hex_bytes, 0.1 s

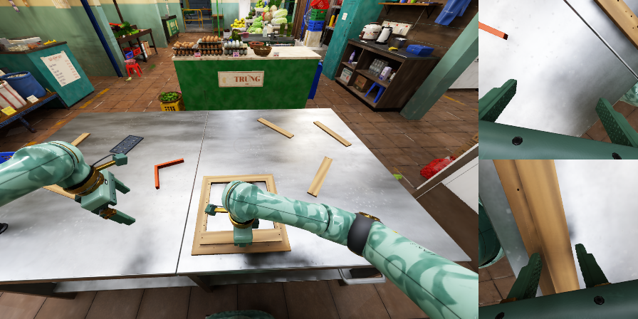R 8 526 191, 1 100 0, -5 0 100, 47. L -336 431 243, 17 98 11, 53 0 -84, 110. Base. Head -2 45. Camera 565, 0 71 71, 100 0 0

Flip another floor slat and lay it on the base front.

7EC81677680180082257C800800800800800800000800800800800800
